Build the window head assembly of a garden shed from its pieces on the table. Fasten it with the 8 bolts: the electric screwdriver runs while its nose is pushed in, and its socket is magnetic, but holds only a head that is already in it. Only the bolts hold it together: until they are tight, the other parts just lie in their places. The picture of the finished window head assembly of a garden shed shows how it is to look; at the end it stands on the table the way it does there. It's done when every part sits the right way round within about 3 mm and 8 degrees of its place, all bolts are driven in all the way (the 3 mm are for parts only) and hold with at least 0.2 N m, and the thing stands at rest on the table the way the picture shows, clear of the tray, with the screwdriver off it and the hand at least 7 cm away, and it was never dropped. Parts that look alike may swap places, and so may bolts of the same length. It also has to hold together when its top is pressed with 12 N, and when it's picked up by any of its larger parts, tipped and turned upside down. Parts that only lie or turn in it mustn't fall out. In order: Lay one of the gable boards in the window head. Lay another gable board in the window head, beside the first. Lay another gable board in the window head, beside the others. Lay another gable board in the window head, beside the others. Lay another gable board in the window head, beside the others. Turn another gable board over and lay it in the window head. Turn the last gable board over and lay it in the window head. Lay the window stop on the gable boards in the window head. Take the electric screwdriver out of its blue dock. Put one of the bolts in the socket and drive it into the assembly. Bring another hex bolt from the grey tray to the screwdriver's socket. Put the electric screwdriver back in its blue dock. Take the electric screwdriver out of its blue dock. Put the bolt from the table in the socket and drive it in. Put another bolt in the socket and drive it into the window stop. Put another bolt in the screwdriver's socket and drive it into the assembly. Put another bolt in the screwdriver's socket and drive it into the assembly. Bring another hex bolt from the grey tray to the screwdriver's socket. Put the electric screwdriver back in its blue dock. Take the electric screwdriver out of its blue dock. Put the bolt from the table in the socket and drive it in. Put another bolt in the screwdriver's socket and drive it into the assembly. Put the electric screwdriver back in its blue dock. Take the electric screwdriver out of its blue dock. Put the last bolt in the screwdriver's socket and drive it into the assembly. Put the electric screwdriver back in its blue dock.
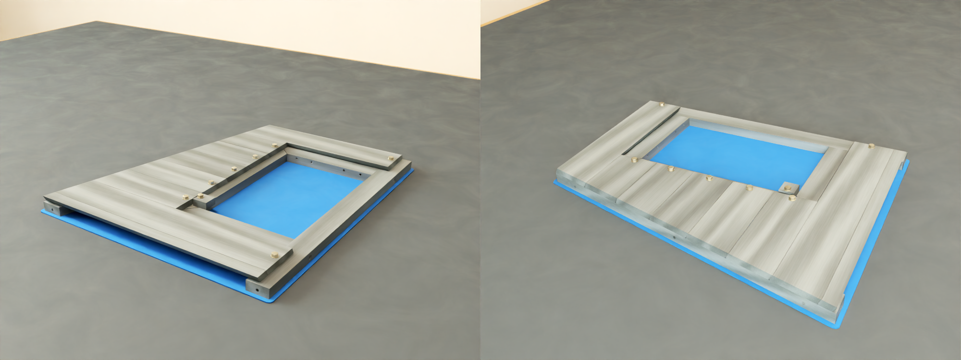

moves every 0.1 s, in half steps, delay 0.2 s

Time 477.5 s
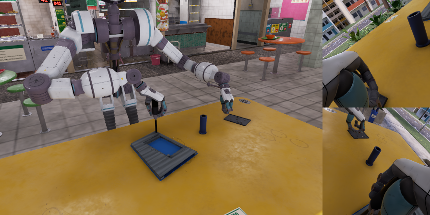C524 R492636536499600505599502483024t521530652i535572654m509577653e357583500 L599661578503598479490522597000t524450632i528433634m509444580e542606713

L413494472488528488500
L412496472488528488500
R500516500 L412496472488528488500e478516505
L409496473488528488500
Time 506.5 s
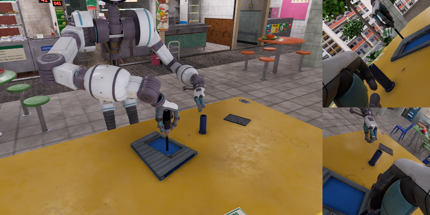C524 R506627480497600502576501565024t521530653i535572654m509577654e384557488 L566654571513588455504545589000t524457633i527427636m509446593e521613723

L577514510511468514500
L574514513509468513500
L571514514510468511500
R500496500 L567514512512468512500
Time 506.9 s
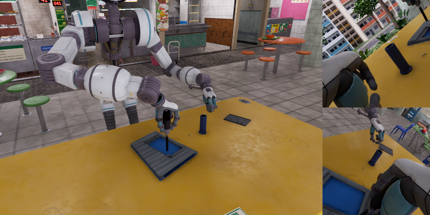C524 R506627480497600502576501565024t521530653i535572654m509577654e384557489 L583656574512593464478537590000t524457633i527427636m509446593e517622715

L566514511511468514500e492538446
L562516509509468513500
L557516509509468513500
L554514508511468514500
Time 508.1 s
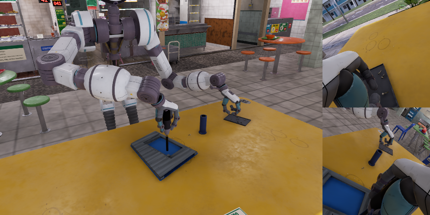C524 R506627480497600502576501565024t521530653i535572654m509577654e384557488 L615665582496599487416504555000t524457633i527427636m509446593e518637684

L505500503502496501500
L502500501
hold
hold
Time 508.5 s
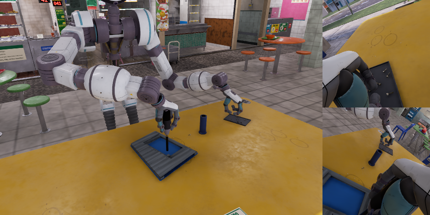C524 R506627480497600502576501565024t521530653i535572654m509577654e384557488 L617665583495599489414502551000t524457633i527427636m509446593e519637682

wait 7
Rt504532490
hold
hold
hold
hold
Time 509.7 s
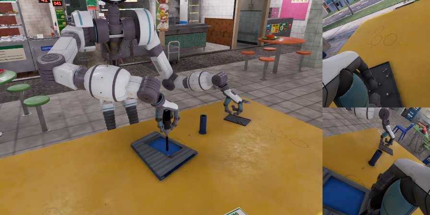C524 R506627480497600502576501565024t522530653i535572654m509577654e384557488 L617665583495599489414502551000t524457633i527427636m509446593e519637682

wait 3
R500502500
R503510499
R503512499
R500510500
R500506500
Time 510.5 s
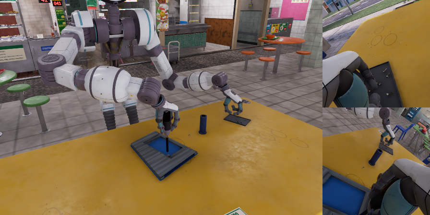C524 R506629480497600502576501565024t522530653i535572654m509577654e384559489 L617665583495599489414502551000t524457633i527427636m509446593e519637682

R500506500
R500504500
R500504500
R498502499
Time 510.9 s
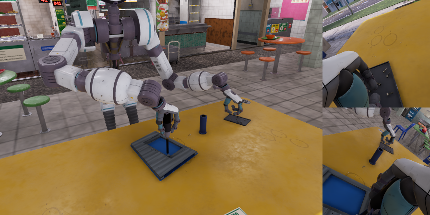C524 R506631479497600502576501565024t522530653i535572654m509577654e384560489 L617665583495599489414502551000t524457633i527427636m509446593e519637682

hold
R498498499
R500500500
R502500501
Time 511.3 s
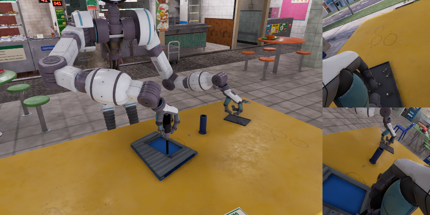C524 R506632479497600502576501565024t522530653i535572654m509577654e384560489 L617665583495599489414502551000t524457633i527427636m509446593e519637682

R504498502
R503498504t503532490
hold
hold
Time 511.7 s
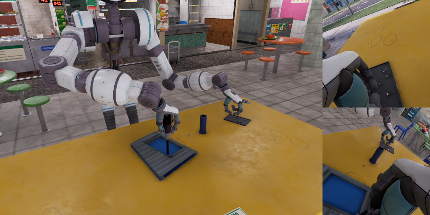C524 R506632480497600502576501565024t522530653i535572654m509577654e385560489 L617665583495599489414502551000t524457633i527427636m509446593e519637682

R497498501
R497500501
R500502500
hold
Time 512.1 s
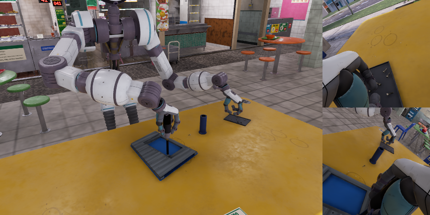C524 R506633480497600502576501565024t522530653i535572654m509577654e384560489 L617665583495599489414502551000t524457633i527427636m509446593e519637682

hold
R500496500
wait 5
Rm498484492
hold
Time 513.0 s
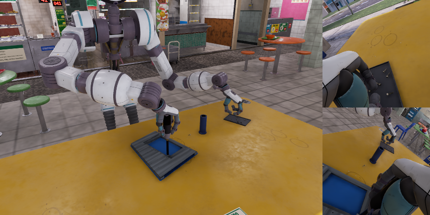C524 R506633480497600502576501565024t522530653i535572654m509577654e385561489 L617665583495599489414502551000t524457633i527427636m509446593e519637682

hold
Rm500485493
hold
Rt502532490
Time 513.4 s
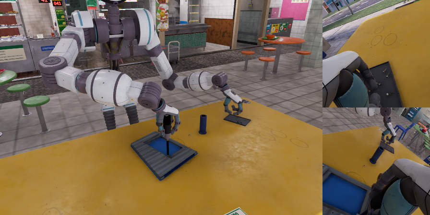C524 R506633480497600502576501565024t522530653i535572654m507576653e385561489 L617665583495599489414502551000t524457633i527427636m509446593e519637682

hold
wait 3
R499496502
R497496505
hold
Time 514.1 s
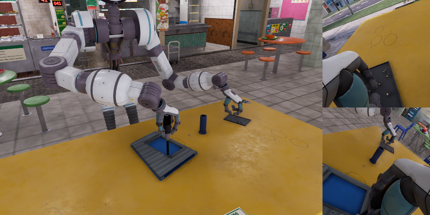C524 R506633480497600502576501565024t521530653i535572654m507576653e385561489 L617665583495599489414502551000t524457633i527427636m509446593e519637682

R499500502
R500502500
R499502502
hold
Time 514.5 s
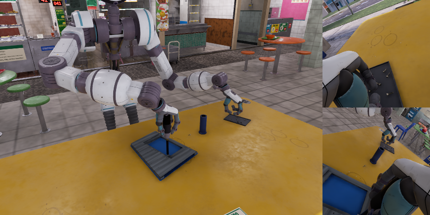C524 R506633480497600502576501565024t521530653i535572654m507576653e384561489 L617665583495599489414502551000t524457633i527427636m509446593e519637682

R498498499
R498498499t502532490
R500500500
hold
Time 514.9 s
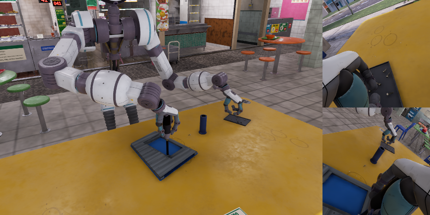C524 R506634480497600502576501565024t521530653i535572654m507576653e384561489 L617665583495599489414502551000t524457633i527427636m509446593e519637682

hold
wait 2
Rt501532490
hold
hold
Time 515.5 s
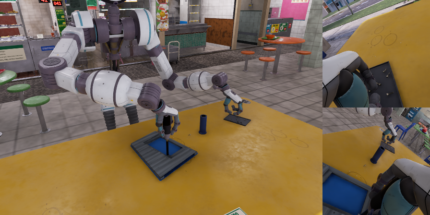C524 R506634480497600502576501565023t521530653i535572654m507577653e384561490 L617665583495599489414502551000t524457633i527427636m509446593e519637682

R500498500
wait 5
R499498502
R500500500
R500500500
hold
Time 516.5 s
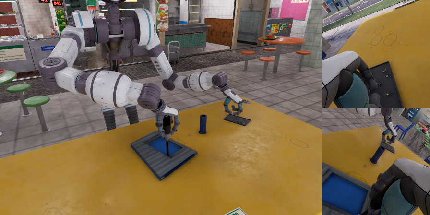C524 R506634480497600502576501565023t521530653i535572654m507577653e384562490 L617665583495599489414502551000t524457633i527427636m509446593e519637682

hold
Rm500485494
hold
hold
R500498500m500485493
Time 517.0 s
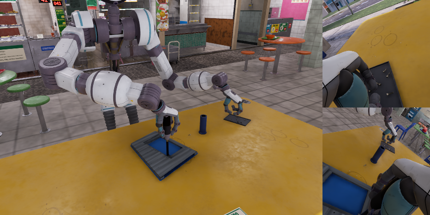C524 R506635480497600502576501565024t521530653i535572654m507577654e384562490 L617665583495599489414502551000t524457633i527427636m509446593e519637682

R500500500
hold
hold
hold
hold
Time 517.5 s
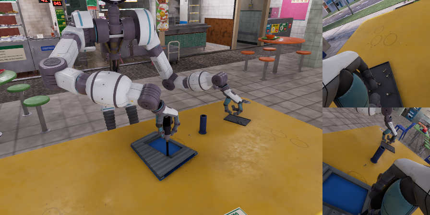C524 R506635480497600502576501565024t521530653i535572654m508577653e384562490 L617665583495599489414502551000t524457633i527427636m509446593e519637682

hold
R499494502
R500482500e500486496
R501472498
R501470498
R499476502
R499476502
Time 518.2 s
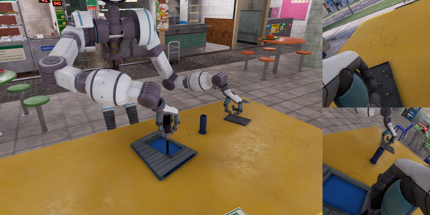C524 R506631480497600502576501565024t521530653i535572654m508577653e384559489 L617665583495599489414502551000t524457633i527427636m509446593e519637682

R499478502m500484493
R500486500
hold
R500496500
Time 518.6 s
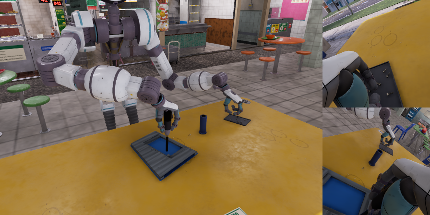C524 R506627480497600502576501565023t520531653i535570654m508578654e383558489 L617665583495599489414502551000t524457633i527427636m509446593e519637682

hold
hold
hold
hold
hold
Rm500483492
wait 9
Rm500482492
hold
hold
Ri497490496
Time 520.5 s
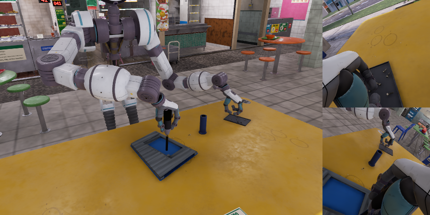C524 R506627480497600502576501565023t520531653i534570654m508578654e383558489 L617665583495599489414502551000t524457633i527427636m509446593e519637682

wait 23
Rm500482491
hold
hold
hold
hold
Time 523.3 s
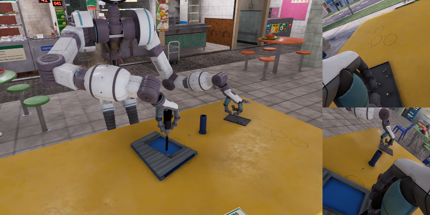C524 R506627480497600502576501565023t520531653i534570654m508578654e383558489 L617665583495599489414502551000t524457633i527427636m509446593e519637682

hold
hold
hold
hold
hold
Rm499481491
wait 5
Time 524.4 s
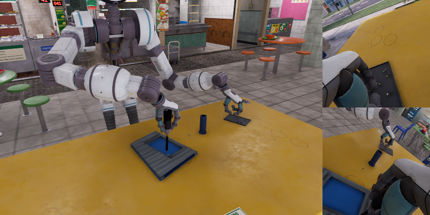C524 R506627480497600502576501565023t520531653i535570654m508578654e383558489 L617665583495599489414502551000t524457633i527427636m509446593e519637682

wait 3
Ri498490496
hold
hold
Ri497491497
hold
hold
Ri498490496
hold
hold
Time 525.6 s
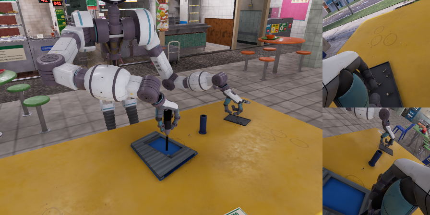C524 R506627480497600502576501565023t520531653i534571654m508578654e383558489 L617665583495599489414502551000t524457633i527427636m509446593e519637682

hold
hold
hold
hold
Rt503532490
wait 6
Ri497491497
hold
hold
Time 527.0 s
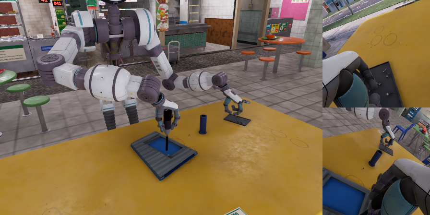C524 R506627480497600502576501565023t521531653i534571654m508578654e383558489 L617665583495599489414502551000t524457633i527427636m509446593e519637682

Ri498490496
Rt502532490
hold
hold
hold
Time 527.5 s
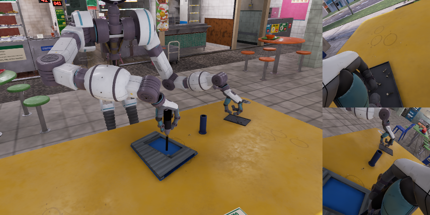C524 R506627480497600502576501565023t521531653i534571654m508578654e383558489 L617665583495599489414502551000t524457633i527427636m509446593e519637682

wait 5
Ri498491497
hold
hold
Rm500480490
hold
hold
hold
hold
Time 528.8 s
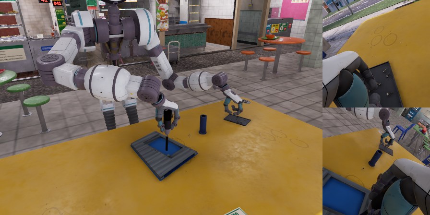C524 R506627480497600502576501565023t521531653i535570654m509578654e383558489 L617665583495599489414502551000t524457633i527427636m509446593e519637682

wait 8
Rt503532490
hold
hold
hold
hold
hold
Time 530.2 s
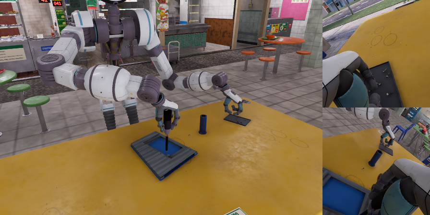C524 R506627480497600502576501565023t521531653i534571654m509578654e383558489 L617665583495599489414502551000t524457633i527427636m509446593e519637682

hold
hold
hold
hold
hold
hold
hold
Ri497492497
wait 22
Rm499480489
hold
hold
hold
hold
hold
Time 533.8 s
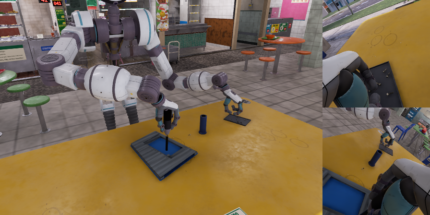C524 R506627480497600502576501565023t521531653i534571654m509578654e383558489 L617665583495599489414502551000t524457633i527427636m509446593e519637682

hold
Rm498479489
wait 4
Rt502532490
Ri499492497
hold
hold
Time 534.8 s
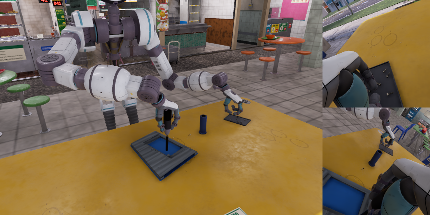C524 R506627480497600502576501565023t521531653i534571654m508578653e383558489 L617665583495599489414502551000t524457633i527427636m509446593e519637682

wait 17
Rt501532490
hold
hold
hold
Ri498493498
hold
hold
hold
hold
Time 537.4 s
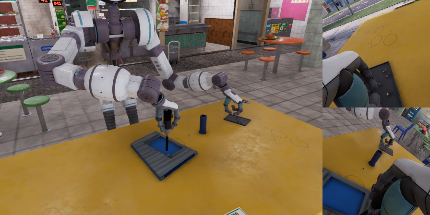C524 R506627480497600502576501565023t521531653i535571654m508578653e383558489 L617665583495599489414502551000t524457633i527427636m509446593e519637682

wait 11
R500494500
R500488500
R500472500e497480496
R501454503498500499500
R510444520494506495500
R522444543486516491500
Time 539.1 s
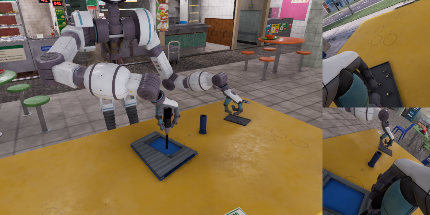C524 R506621480498600501576501565023t521531653i535571654m508578653e383554488 L617665582495599489414502551000t524457633i527427636m509446593e519637682

R533448562482520487500e475460493
R544452571483520485500
R550460577484520486500
R555460577489520486500e520462496
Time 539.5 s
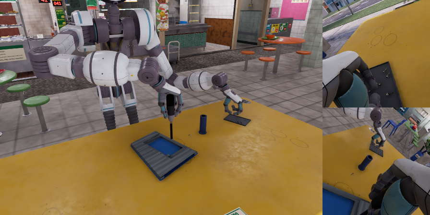C524 R514610493506599488585501552023t521531653i535571654m508578653e379547487 L617665583495599489414502551000t524457633i527427636m509446593e519637682

R560460575493518488500
R565458573495516491500
R567466574499516493500
R569470574501518494500e570484506
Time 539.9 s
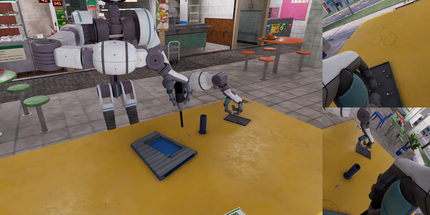C524 R526603507510598482591498541023t521531653i535571654m508578653e387540486 L617665583495599489414502551000t524457633i527427636m509446593e519637682

R571480574504518495500
R573486570507518499500
R573500565511518501500e586508519
R574508564514520504500
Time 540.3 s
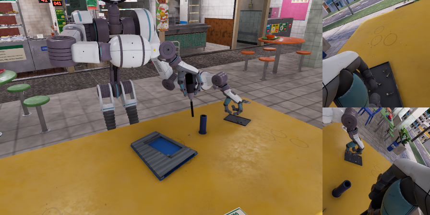C524 R543598525509598485596495526023t521531653i535571654m508578653e403539488 L617665583495599489414502551000t524457633i527427636m509446593e519637682

R568516558515518505500
R558516551515516505500
R541514539513514506500e553512523
R528504529509510504500
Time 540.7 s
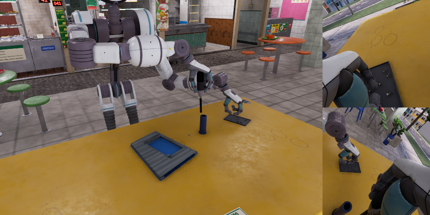C524 R556602536504600494599497514023t521531653i535571654m508578653e421543494 L617665583495599489414502551000t524457633i527427636m509446593e519637682

R518496517
R510498511502502501500
hold
hold
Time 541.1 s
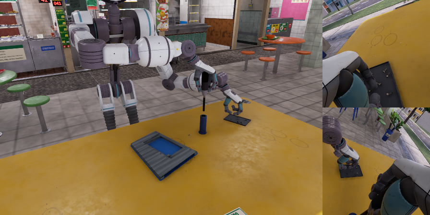C524 R561603541501600499600499509023t521531653i535571654m508578653e427543497 L617665583495599489414502551000t524457633i527427636m509446593e519637682

R500498500
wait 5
R500500500t500532489
R499504502
R499512502
